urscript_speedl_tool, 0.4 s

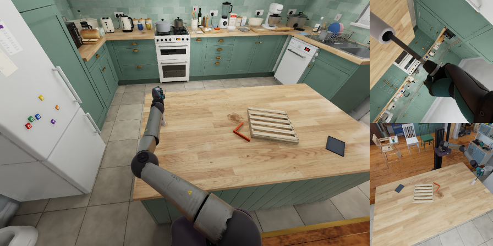R -138 549 845, 53 8 85, -85 8 52, 0, tips 35 63 103, 20 38 68, 6 37 68, -9 33 64, -21 32 62. Base. Camera 808, 0 71 70, 100 0 0

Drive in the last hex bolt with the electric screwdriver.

speedl(in_tool([-0.045, -0.004, -0.002, 0.00, 0.00, 0.00]), a=5)
rq_move(255)
set_thumb([0.000, 0.000, 0.000])
set_index([0.000, 0.000, 0.000])
set_middle([0.000, 0.000, 0.000])
set_ring([-0.002, 0.002, -0.002])
set_little([0.000, 0.000, 0.000])
set_base([0.000, 0.000, 0.000])
